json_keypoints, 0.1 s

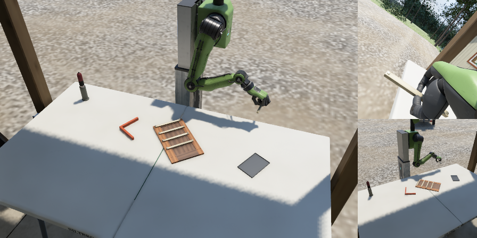R 419 -200 116, 24 -2 -97, 96 -10 24, 0, tips 18 36 106, 19 57 108, 6 45 65, -10 42 57. Base. Camera 542 -1649 1197, -31 69 -65, 91 40 -1
{"arm": {"points": [389.7, -198.3, 232.6, 409.2, -199.4, 113.7, 428.7, -201.4, 118.7], "thumb": [18.2, 35.6, 106.5], "index": [18.8, 57.0, 107.9], "middle": [6.3, 44.8, 64.7], "ring": [-9.8, 42.1, 57.2]}, "base": [0.0, 0.0, 0.000]}

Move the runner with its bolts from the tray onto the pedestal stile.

{"arm": {"points": [389.6, -197.8, 232.4, 409.3, -199.0, 113.6, 428.6, -201.0, 118.5], "thumb": [18.5, 38.8, 104.6], "index": [19.0, 53.9, 106.5], "middle": [6.3, 44.9, 64.7], "ring": [-9.7, 41.4, 58.0]}, "base": [-10.8, 0.0, -0.008]}
